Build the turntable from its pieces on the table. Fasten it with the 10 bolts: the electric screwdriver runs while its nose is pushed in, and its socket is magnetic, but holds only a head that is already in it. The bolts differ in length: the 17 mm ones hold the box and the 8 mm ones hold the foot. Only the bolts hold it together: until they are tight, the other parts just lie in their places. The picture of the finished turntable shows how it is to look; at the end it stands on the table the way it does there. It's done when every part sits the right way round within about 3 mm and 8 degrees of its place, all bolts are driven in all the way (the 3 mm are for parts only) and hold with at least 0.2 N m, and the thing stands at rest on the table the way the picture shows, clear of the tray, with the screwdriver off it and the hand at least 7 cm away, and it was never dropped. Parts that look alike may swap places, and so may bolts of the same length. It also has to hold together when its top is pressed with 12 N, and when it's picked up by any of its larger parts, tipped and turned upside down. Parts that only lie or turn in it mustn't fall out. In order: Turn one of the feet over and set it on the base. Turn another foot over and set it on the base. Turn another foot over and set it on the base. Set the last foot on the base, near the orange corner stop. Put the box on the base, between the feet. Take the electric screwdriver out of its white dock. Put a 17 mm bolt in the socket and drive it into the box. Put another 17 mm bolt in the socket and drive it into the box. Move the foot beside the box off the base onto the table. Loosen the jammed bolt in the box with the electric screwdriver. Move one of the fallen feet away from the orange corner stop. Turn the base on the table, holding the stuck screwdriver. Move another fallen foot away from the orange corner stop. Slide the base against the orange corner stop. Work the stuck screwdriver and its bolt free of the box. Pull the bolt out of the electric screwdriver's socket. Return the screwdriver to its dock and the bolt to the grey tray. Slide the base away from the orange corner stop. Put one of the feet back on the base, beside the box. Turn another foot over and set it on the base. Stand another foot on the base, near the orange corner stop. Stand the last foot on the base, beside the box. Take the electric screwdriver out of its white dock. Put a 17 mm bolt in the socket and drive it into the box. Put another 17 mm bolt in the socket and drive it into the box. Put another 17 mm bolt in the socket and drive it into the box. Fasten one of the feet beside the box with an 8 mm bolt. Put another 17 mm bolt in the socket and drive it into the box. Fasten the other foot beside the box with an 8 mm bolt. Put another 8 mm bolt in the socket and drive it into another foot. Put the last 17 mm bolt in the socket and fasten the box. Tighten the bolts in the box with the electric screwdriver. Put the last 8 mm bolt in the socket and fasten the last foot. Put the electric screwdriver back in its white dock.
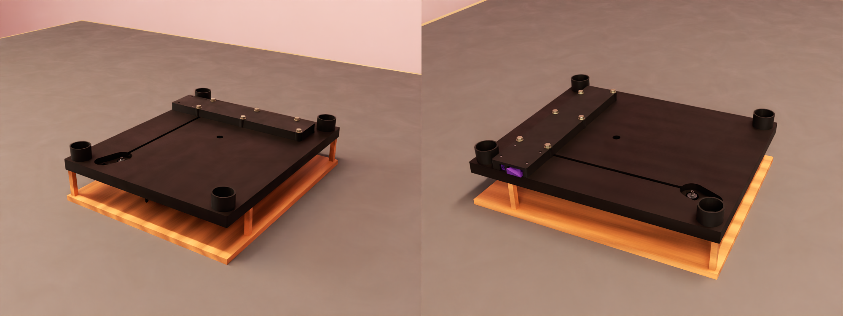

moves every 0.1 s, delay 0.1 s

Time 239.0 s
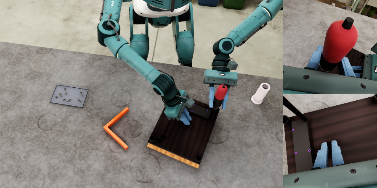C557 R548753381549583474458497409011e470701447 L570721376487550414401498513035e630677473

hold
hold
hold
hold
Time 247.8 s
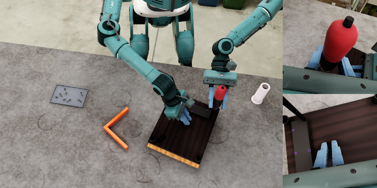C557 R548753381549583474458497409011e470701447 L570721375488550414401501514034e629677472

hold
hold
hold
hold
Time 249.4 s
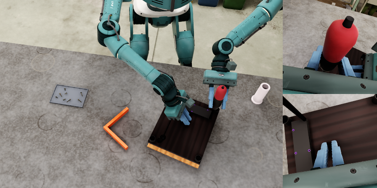C557 R548753381549583474458497409011e470701447 L570721375488550414401501514034e629677472

hold
hold
hold
hold
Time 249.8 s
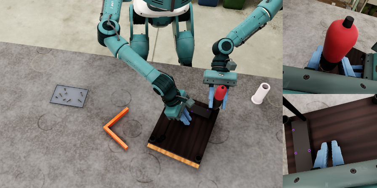C557 R548753381549583474458497409011e470701447 L570721375488550414401501514034e629677472

hold
hold
hold
hold
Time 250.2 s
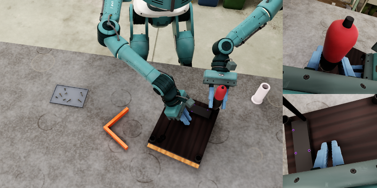C557 R548753381549583475458497409011e470701447 L570721375488550414401501514034e629677472

hold
hold
hold
hold
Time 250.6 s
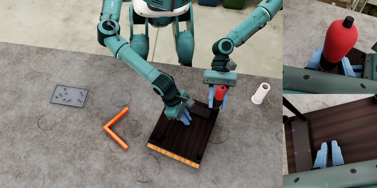C557 R548753381549583474458497409011e470701447 L570721375488550414401501514034e629677472

hold
hold
hold
hold
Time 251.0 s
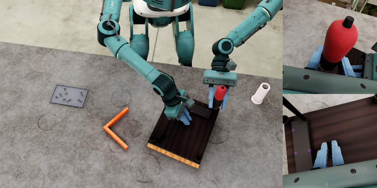C557 R548753381549583474458497409011e470701447 L570721375488550414401501514034e629677472

hold
hold
hold
hold
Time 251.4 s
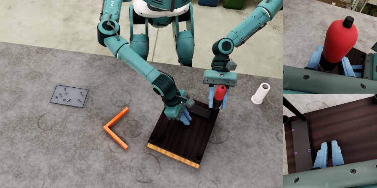C557 R548753381549583474458497409011e470701447 L570721375488550414401501514034e629677472

hold
hold
hold
hold
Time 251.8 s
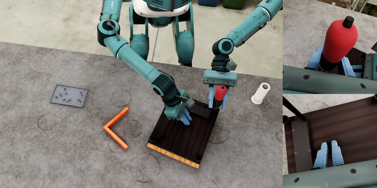C557 R548753381549583474458497409011e470701447 L570721375488550414401501514034e629677472

hold
hold
hold
hold
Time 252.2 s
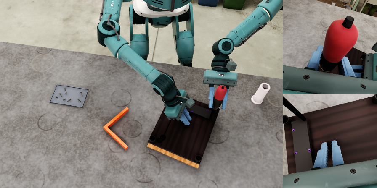C557 R548753381549583474458497409011e470701447 L570721375488550414401501514034e629677472

hold
hold
hold
hold
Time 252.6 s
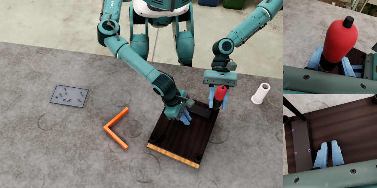C557 R548753381549583475458497409011e470701447 L570722375488550414401501514034e629677472

hold
hold
hold
hold
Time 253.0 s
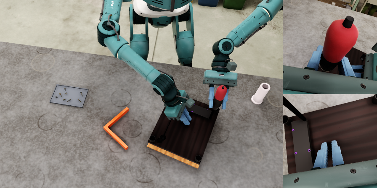C557 R548753381549583475458497409011e470701447 L570722375488550414401501514034e629677472

hold
hold
hold
hold
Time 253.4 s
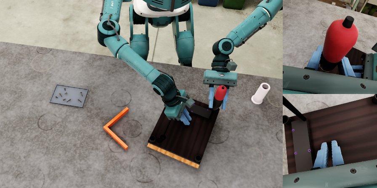C557 R548753381549583475458497409011e470701447 L570722375488550414401501514034e629677472

hold
hold
hold
hold
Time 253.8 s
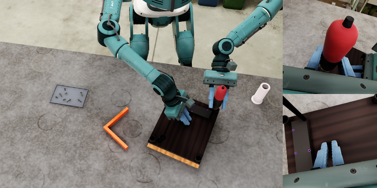C557 R548753381549583475458497409011e470701447 L570722375488550414401501514034e629677472

hold
hold
hold
hold
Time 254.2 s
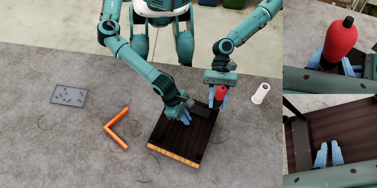C557 R548753381549583475458497409011e470701447 L570721375488550414401501514034e629677472

hold
hold
L500504499
L500497499
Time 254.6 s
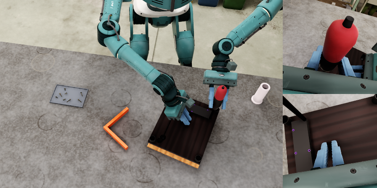C557 R548753381549583475458497409011e470701447 L570721375488550414401501514034e629677472

L500489499
L499484499
R500505501 L499477499e498487504
R498498503 L499477500
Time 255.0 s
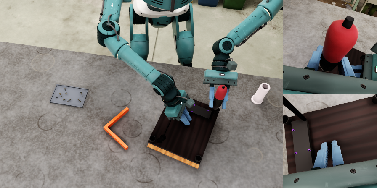C557 R548752381549583475458497409011e470700447 L570720375488551415401502514035e628675473

R493491505
R482489507500497503500
R470490510499494504500
R458494512499490505500
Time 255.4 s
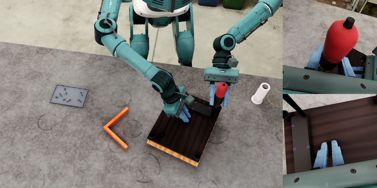C557 R543748383548584476460496408011e463697448 L570715375488551415401501514035e628673473

R450499514499488506500
R448503514499486507500
R450503513499486508500
R450503513500486508500
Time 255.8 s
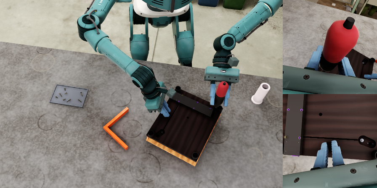C557 R524748388544588482476492403011e450696452 L570715375488551415401502514035e628673473

R449503513500486507500e472496513 L499497501
R448503513499486507500
R449504513499486507500
R449505513499486507500
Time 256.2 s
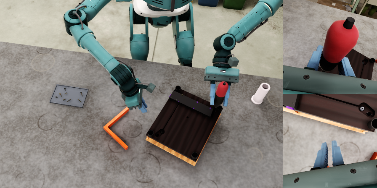C557 R499749394536593490500489401011e435695459 L569715375488551415401501514035e628673473

R448503513499486508500
R448502512499486508500
R449503511499487507500
R448503512499487507500
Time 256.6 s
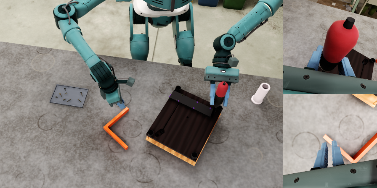C557 R476751399528596495523488403011e425695467 L569715375488551415401501514035e628673473

R448502512499486507500
R448501512499486508500
R447502511499487508500
R449503511499487507500e486497516
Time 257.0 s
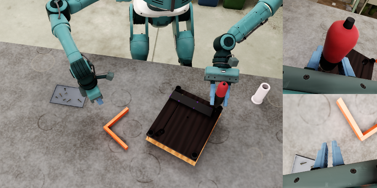C557 R453752404518598498543490410011e417695475 L569715375489551415401502514035e628673473

R449503511499486507500
R450503510499486508500
R451505509499488507500
R462509508499491505500
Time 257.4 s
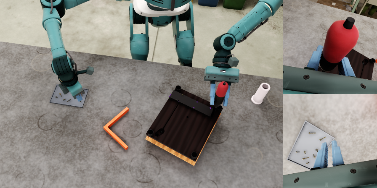C557 R431753409507600499562495422011e412695482 L569715375488551415401501514035e628672473

R474514507499493504500
R487517503500496503500
R496517501
R500511500
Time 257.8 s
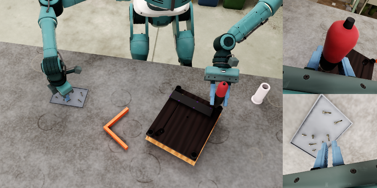C557 R421760411503600499569498427011e410697484 L569715375489551415401501514035e628672473

hold
R500499501
hold
hold
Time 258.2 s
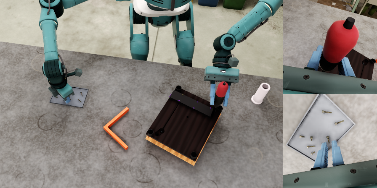C557 R421761411503600499568498427011e410697484 L570715375489551415401502514035e628672473

hold
hold
hold
hold
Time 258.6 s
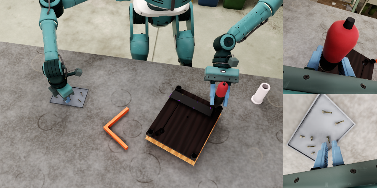C557 R421761411503600499568498427011e410697484 L570715375489551415401502514035e628672473

hold
hold
hold
hold
